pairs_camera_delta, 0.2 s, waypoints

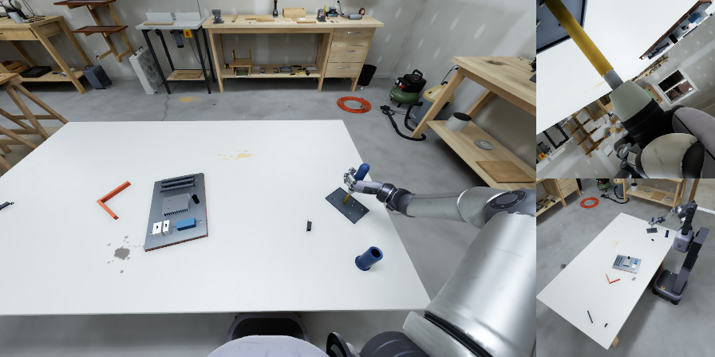R 310 -19 678, -10 -71 70, -98 18 4, 0, tips 14 55 98, 17 61 105, 4 32 102, -10 43 100. Base. Head 0 50. Camera 1407, 0 -65 -76

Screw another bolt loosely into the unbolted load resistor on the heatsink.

position x=-5 y=-3 z=+4 rotation rx=-0.2 ry=+0.0 rz=+0.0 thumb thumb_x=+0 thumb_y=+12 thumb_z=-7 index index_x=-1 index_y=-8 index_z=-2 middle middle_x=+0 middle_y=-3 middle_z=-1 ring ring_x=+0 ring_y=+0 ring_z=+0 | base forward=+0 left=+0 turn_left=+0.0
